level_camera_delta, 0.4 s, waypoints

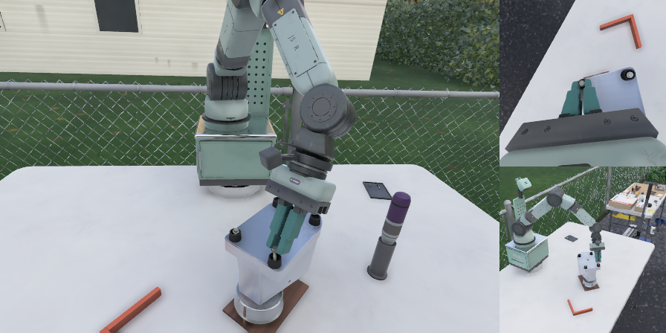R 61 321 357, -29 90 -32, -73 1 69, 11. Camera 551, 2 45 89, 100 -4 0

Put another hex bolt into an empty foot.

R503503504492500507489
